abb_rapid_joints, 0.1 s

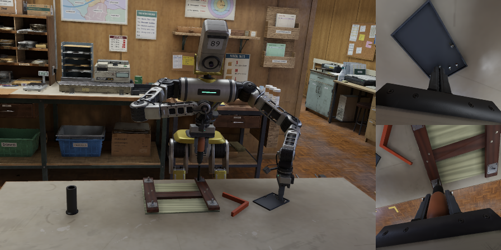R joints 76 30 -80 117 81 -98 86, 351 -68 950, -1 0 -100, 0 -100 0, 34. L joints 52 44 -67 76 -115 80 -76, 490 292 778, 0 0 -100, -97 26 0, 2. Torso joints 427. Base. Camera 1874 -373 1515, -95 15 -28, 14 99 6
T_ROB_R: MoveAbsJ [76.3,29.5,-79.8,117.0,81.2,-98.3,85.7], vmax, fine, tool0;
T_ROB_R: g_MoveTo 34.0;
T_ROB_L: MoveAbsJ [52.4,43.6,-67.0,76.0,-114.6,79.6,-75.9], vmax, fine, tool0;
T_ROB_L: g_MoveTo 1.6;
Set_torso [426.7];
Set_base [0.0,0.0,0.0];

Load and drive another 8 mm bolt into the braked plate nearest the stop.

T_ROB_R: MoveAbsJ [75.8,29.6,-80.2,116.7,80.5,-97.7,85.4], vmax, fine, tool0;
T_ROB_R: g_MoveTo 24.7;
T_ROB_L: MoveAbsJ [52.3,44.3,-65.6,79.5,-112.2,80.6,-73.5], vmax, fine, tool0;
T_ROB_L: g_MoveTo 0.0;
